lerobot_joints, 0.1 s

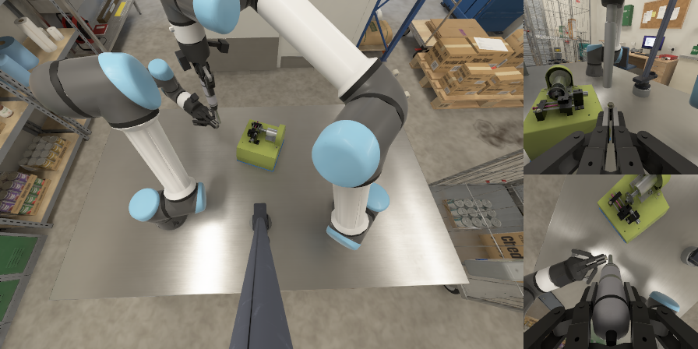R joints 48 26 47 73 90 -72, 403 162 416, 0 -1 -100, -87 -50 1, 34. L joints -10 22 102 46 52 11, 423 198 199, -65 -75 -15, -76 64 7, 3. Camera -102 -2 840, 39 -1 -92, -3 -100 0
{"right_j1.pos": 48.1, "right_j2.pos": 26.2, "right_j3.pos": 47.2, "right_j4.pos": 73.2, "right_j5.pos": 90.1, "right_j6.pos": -71.7, "right_grip.pos": 40, "left_j1.pos": -10.3, "left_j2.pos": 22.5, "left_j3.pos": 102.2, "left_j4.pos": 45.5, "left_j5.pos": 51.6, "left_j6.pos": 11.0, "left_grip.pos": 3}

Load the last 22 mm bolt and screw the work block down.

{"right_j1.pos": 48.1, "right_j2.pos": 26.2, "right_j3.pos": 47.0, "right_j4.pos": 73.1, "right_j5.pos": 90.0, "right_j6.pos": -71.7, "right_grip.pos": 28, "left_j1.pos": -7.1, "left_j2.pos": 24.4, "left_j3.pos": 99.5, "left_j4.pos": 43.0, "left_j5.pos": 52.2, "left_j6.pos": 5.9, "left_grip.pos": 0}
